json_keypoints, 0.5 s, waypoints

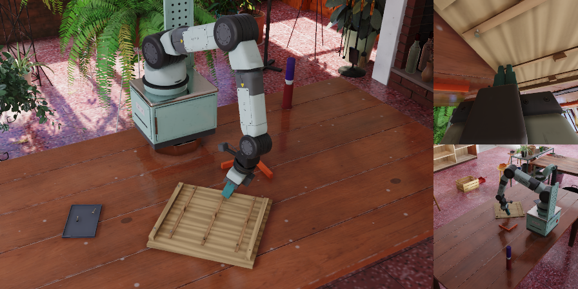R 398 -2 32, -32 -21 -92, 55 -84 0, 6. Camera 1553 -698 1068, -73 42 -54, 48 88 2
{"arm": {"points": [435.9, 23.7, 143.3, 390.6, 9.2, 32.4, 404.7, -12.5, 32.5]}}

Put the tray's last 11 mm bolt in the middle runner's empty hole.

{"arm": {"points": [435.6, 23.1, 143.7, 392.2, 6.5, 32.6, 403.2, -10.3, 32.6]}}
